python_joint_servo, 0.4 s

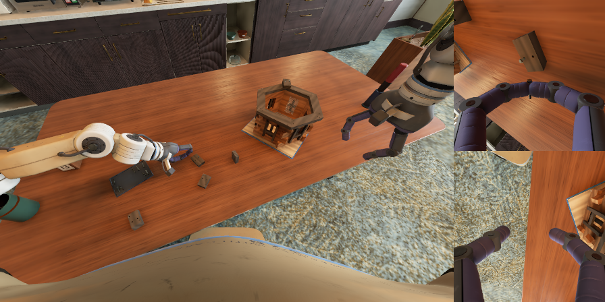R joints 136 51 -117 120 -84 28 131, 330 -339 261, 0 0 -100, 92 39 0, 49, tips 0 -33 146, 0 32 146. L joints 60 48 -80 111 -40 -27 62, 438 159 56, 44 -45 -78, -24 78 -58, 0, tips 0 7 129, 0 -6 130. Torso joints 477. Base. Head 0 55. Camera 95 0 575, 57 0 -82, 0 -100 0
right.servo_j([2.375, 0.883, -2.040, 2.098, -1.472, 0.482, 2.290])
right.gripper.move(0.049)
right.move_thumb(0.000, -0.033, 0.146)
right.move_index(0.000, 0.032, 0.146)
left.servo_j([1.039, 0.838, -1.397, 1.930, -0.700, -0.479, 1.077])
left.gripper.move(0.000)
left.move_thumb(0.000, 0.007, 0.129)
left.move_index(0.000, -0.006, 0.130)
torso.move(0.477)
base.move(0.000, 0.000, 0.000)
head.move(0.000, 0.961)

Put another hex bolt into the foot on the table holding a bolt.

right.servo_j([2.376, 0.882, -2.040, 2.097, -1.473, 0.483, 2.289])
right.move_index(0.000, 0.033, 0.146)
left.servo_j([0.907, 0.868, -1.326, 1.949, -0.541, -0.477, 1.460])
left.move_thumb(0.000, 0.005, 0.128)
left.move_index(0.000, -0.002, 0.128)
head.move(0.001, 0.961)
